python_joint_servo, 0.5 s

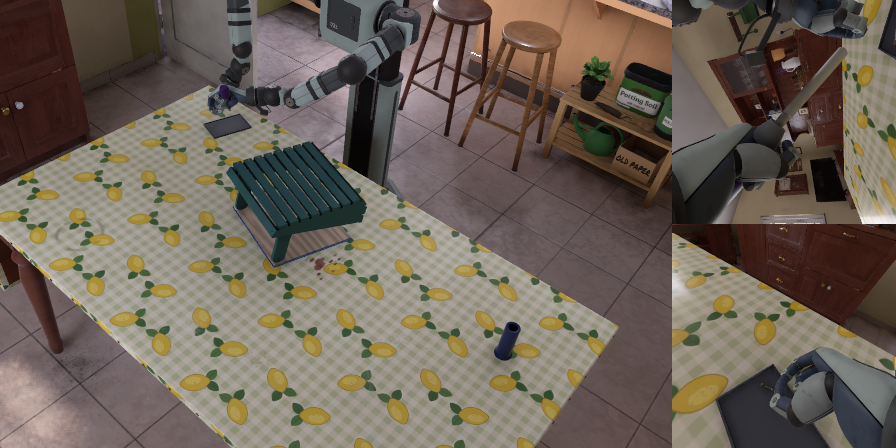R joints 110 16 17 108 31 28 86, 512 -246 44, 45 40 -80, 18 -91 -36, 0, tips 15 36 91, 17 43 92, 6 37 55, -8 35 48. L joints 87 9 52 78 -29 21 -134, 622 -121 188, 84 -26 -47, 5 91 -42, 0, tips 30 -53 87, 17 -30 59, 4 -29 58, -8 -27 53. Torso joints 747. Base. Camera 1823 1338 1449, -58 -44 -69, -65 75 7
right.servo_j([1.920, 0.288, 0.296, 1.888, 0.535, 0.491, 1.503])
right.gripper.move(0.000)
right.move_thumb(0.015, 0.036, 0.091)
right.move_index(0.017, 0.043, 0.092)
right.move_middle(0.006, 0.037, 0.055)
right.move_ring(-0.008, 0.035, 0.048)
left.servo_j([1.523, 0.161, 0.910, 1.366, -0.505, 0.372, -2.341])
left.gripper.move(0.000)
left.move_thumb(0.030, -0.053, 0.087)
left.move_index(0.017, -0.030, 0.059)
left.move_middle(0.004, -0.029, 0.058)
left.move_ring(-0.008, -0.027, 0.053)
torso.move(0.747)
base.move(0.000, 0.000, 0.000)

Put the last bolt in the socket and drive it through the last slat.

right.servo_j([1.944, 0.108, 0.331, 1.819, 0.781, 0.273, 1.540])
right.gripper.move(0.002)
right.move_thumb(0.014, 0.028, 0.091)
right.move_index(0.016, 0.050, 0.092)
right.move_middle(0.005, 0.037, 0.063)
right.move_ring(-0.008, 0.034, 0.055)
left.servo_j([1.763, 0.221, 0.912, 1.567, -0.347, 0.488, -2.350])
left.move_thumb(0.029, -0.054, 0.086)
left.move_index(0.018, -0.038, 0.048)
left.move_middle(0.004, -0.038, 0.050)
left.move_ring(-0.008, -0.036, 0.044)
torso.move(0.743)
